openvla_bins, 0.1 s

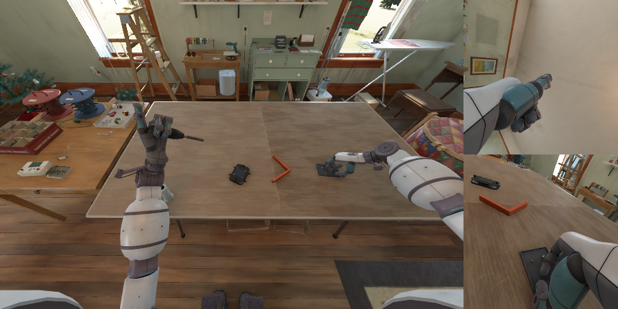R 566 102 861, -12 75 65, -65 -56 52, 3, tips 24 41 134, 27 75 136, 8 54 93. L -181 -81 425, 64 -23 -73, 4 96 -27, 0, tips 87 -116 98, 31 -50 95, 7 -49 90. Base. Head 0 50. Camera 1493, 0 -64 -77

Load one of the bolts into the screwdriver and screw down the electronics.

128 129 129 128 128 128 6 128 128 128 128 128 128 128 128 128 128 128 128 128 128 128 0 128 128 128 128 128 128 128 128 128 128 128 128 128 128
